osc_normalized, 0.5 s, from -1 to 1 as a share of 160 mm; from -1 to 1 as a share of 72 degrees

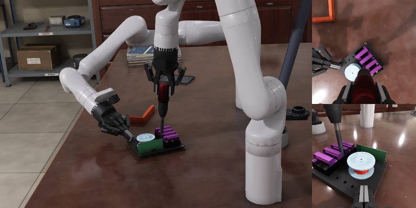R 481 -2 796, -71 52 -47, 59 81 1, 0. L 344 22 967, 11 -8 -99, -97 23 -12, 37. Camera 175 1571 1524, 12 -92 -36, -99 -10 -7

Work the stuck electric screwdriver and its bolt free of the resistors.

[0.000, 0.000, 0.000, 0.000, 0.000, 0.000, 1.00, -0.017, -0.015, 0.005, 0.003, -0.013, -0.002, 0.35]
